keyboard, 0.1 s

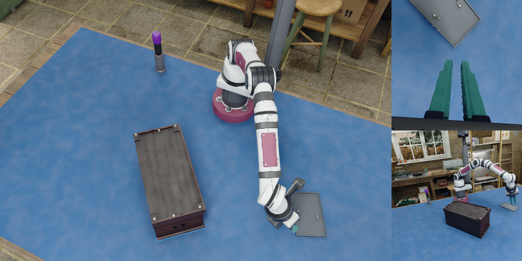R 270 960 327, 40 92 1, 59 -25 -77, 12. Camera 1068, 0 82 57, 100 0 0

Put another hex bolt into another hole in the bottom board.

> d18 f8 w8 q5 j3
